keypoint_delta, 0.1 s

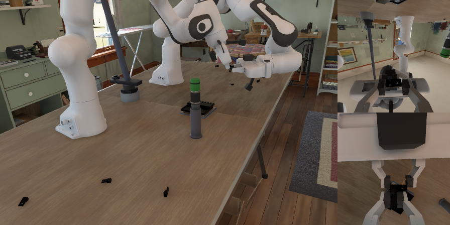R 236 286 1157, 36 93 2, -2 3 -100, 11. L 265 301 1149, -100 5 -1, 1 1 -100, 27. Camera 1251, -2 39 92, 100 6 0

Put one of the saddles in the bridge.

R500500500500500495500500504 L500500500500500486500499516
